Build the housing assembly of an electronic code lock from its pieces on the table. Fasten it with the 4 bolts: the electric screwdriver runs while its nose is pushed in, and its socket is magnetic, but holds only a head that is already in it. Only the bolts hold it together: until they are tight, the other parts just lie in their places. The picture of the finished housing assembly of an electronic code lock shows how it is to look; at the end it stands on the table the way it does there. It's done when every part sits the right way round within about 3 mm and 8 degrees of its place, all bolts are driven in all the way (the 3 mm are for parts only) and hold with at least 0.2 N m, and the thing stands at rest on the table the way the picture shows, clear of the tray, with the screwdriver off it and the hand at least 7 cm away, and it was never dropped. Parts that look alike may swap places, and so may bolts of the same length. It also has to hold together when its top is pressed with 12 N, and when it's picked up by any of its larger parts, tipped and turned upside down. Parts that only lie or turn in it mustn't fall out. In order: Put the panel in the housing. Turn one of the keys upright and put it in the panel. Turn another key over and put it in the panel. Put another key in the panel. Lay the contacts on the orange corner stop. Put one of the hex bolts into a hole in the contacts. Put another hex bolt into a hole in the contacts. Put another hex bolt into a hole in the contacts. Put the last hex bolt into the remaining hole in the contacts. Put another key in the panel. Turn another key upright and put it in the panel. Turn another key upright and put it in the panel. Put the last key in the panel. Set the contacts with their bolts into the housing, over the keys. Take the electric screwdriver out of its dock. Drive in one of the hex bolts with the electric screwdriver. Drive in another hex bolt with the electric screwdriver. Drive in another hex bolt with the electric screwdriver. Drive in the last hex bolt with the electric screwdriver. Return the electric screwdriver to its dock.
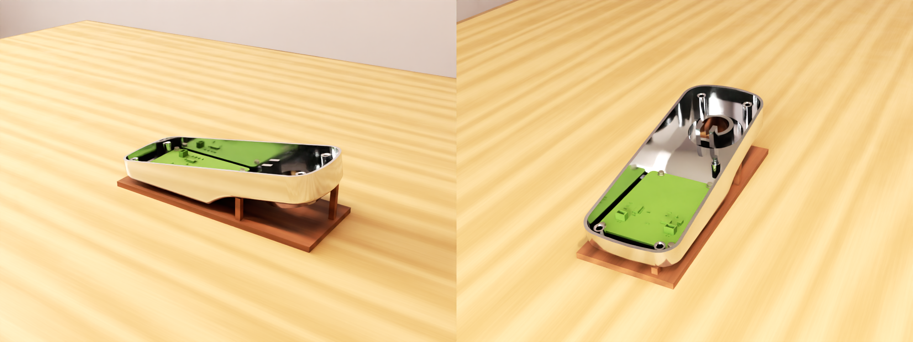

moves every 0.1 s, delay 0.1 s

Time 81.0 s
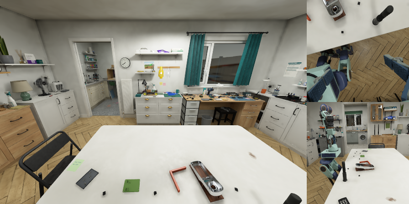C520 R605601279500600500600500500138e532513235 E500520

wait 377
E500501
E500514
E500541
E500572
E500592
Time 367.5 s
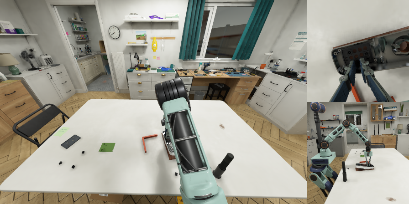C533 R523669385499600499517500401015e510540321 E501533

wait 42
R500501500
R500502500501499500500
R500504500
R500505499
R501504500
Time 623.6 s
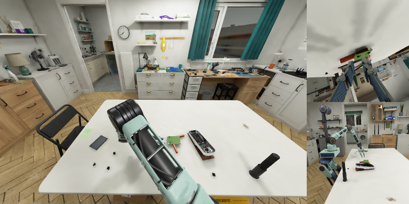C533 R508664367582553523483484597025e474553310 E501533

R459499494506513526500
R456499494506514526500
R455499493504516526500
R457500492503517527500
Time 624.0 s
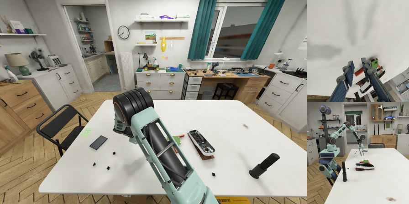C533 R490664364560578516510472596025e482542307 E501533

R458500494501518527500
R458501495500518526500
R457502496499518524500
R457502493497519522500
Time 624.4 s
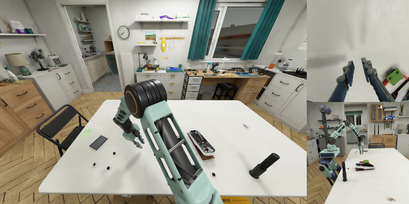C533 R471664361529595508544480588025e491535307 E501533

R457502492497519518500
R457502491498519513500
R455502490499519508500
R456502490499518504500
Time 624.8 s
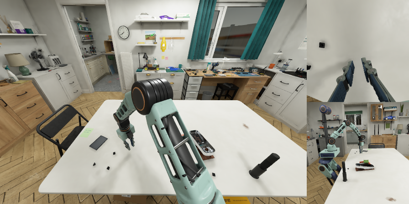C533 R453665357504600501570497572025e494536309 E501533

R458503491500518501500
R458504491500518501500
R463507492500515501500
R473511495500511500500
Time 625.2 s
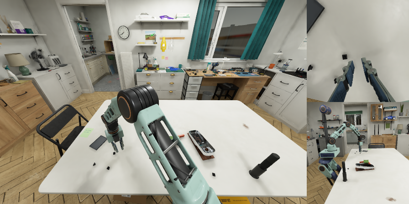C533 R434666353501600499587499550025e483541307 E501533

R483512497500507500500
R493511500
R499507502
R500503501
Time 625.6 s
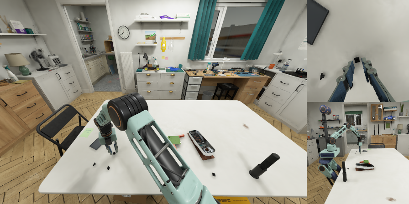C533 R426670352501600499592499539025e477546307 E501533

hold
hold
hold
hold
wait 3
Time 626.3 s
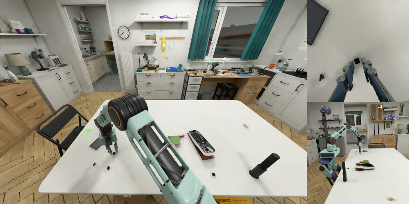C533 R426671352501600500592499540025e477547307 E501533

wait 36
R500501500
R499502500
R499505500
R499507500
R499507501
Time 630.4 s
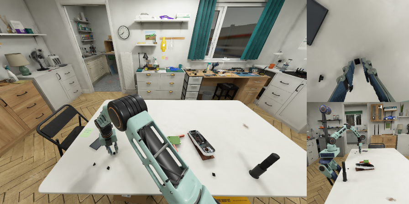C533 R425673352501600499592499540025e477548307 E501533

R499505501
R499503500
hold
hold
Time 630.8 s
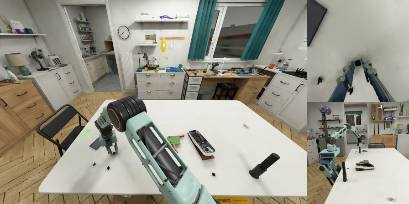C533 R425674352501600499592499540025e476549308 E501533

hold
R500500500500501500484
hold
hold
hold
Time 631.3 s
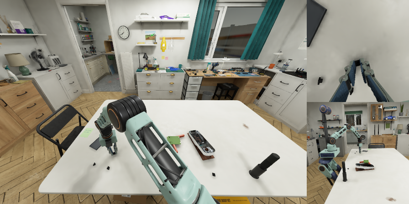C533 R425674353501600500592499539015e476549308 E501533

hold
hold
R500500500500500500504
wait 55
R501497500
R502493500
R508485502500502500500
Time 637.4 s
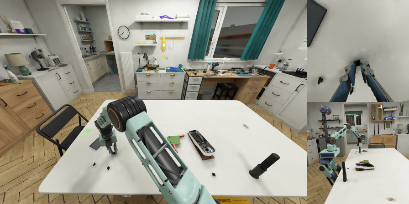C533 R425674352501600500592499539015e476549308 E501533

R515479504500505500500
R524475506500507500500
R532476507500509500500
R538479508500512500500
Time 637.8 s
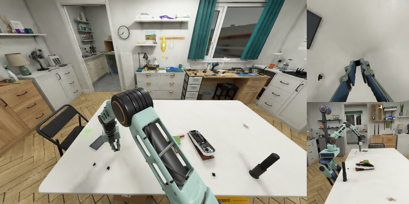C533 R433665354500600500595500532015e481542306 E501533

R542482509499514499500
R545488509499514499500
R548493510499515499500
R548497510500515500500
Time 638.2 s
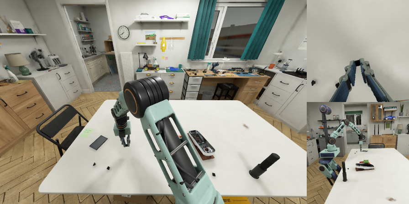C533 R451658358500600500599500511015e491533304 E501533

R547500510500515500500
R547501509500515499500
R549500510500515499500
R550500510500516500500
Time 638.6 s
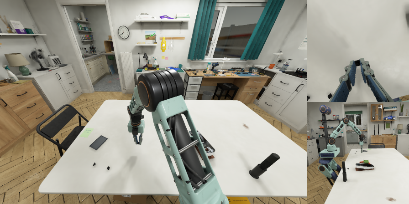C533 R472658362500600500599499489015e499528304 E501533

R552499510500516500500
R552500510500516499500
R550500510500516499500
R549499509500516500500
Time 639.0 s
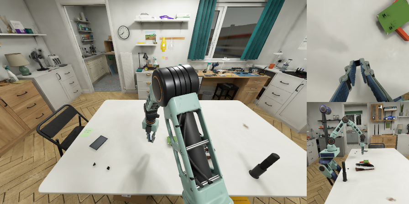C533 R494658366500600500594499465015e508526305 E501533

R550498509500516500500
R549498509500515499500
R546499510500514499500
R547500511500514500500
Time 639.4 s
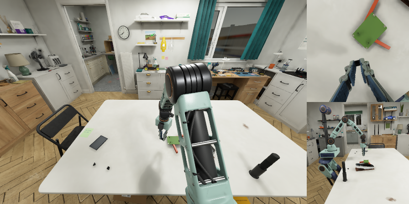C533 R515657370500600499583499445015e516525307 E501533

R551501512500515500500
R551501511500516500500
R551500510501516500500
R548500510501515500500
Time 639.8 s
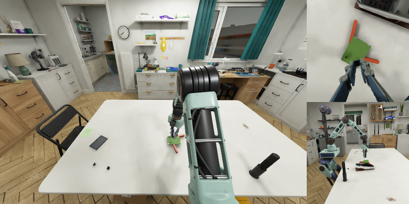C533 R536657375500600499568499427015e524528311 E501533

R548500509501515500500
R546501510500515500500
R548501511500515500500
R548503511501515500500
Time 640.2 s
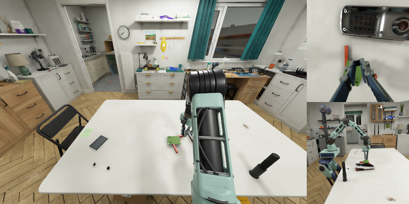C533 R557657379499600500550500413015e532531315 E501533

R549505510501516500500
R547507509501516500500
R546509509501515500500
R537513508501512500500
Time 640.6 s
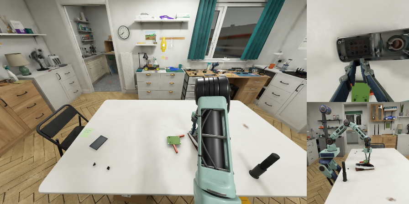C533 R578660383498600500528501404015e541538320 E501533

R528516506500508500500
R515517503500504499500
R506516501
R501513500
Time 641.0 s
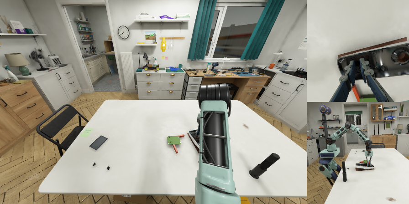C533 R588666385499600500518501402015e548546325 E501533

R500509500
R500504500
hold
hold
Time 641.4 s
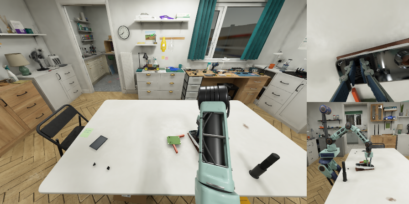C533 R588670385499600501518501402015e549548326 E501533

R500500500500500501500
hold
hold
hold
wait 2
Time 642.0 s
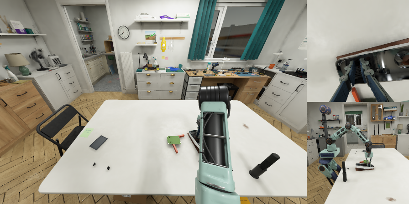C533 R588670385498600501518501402015e549548326 E501533

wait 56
R500501500500500499500
R500502500
R500503500499500498500
R500504500
R500503500
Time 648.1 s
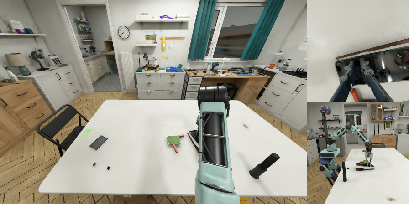C533 R588670385500600500518500402015e548548327 E501533

R500502500
hold
R500501500500500500514
R500500500500500500505
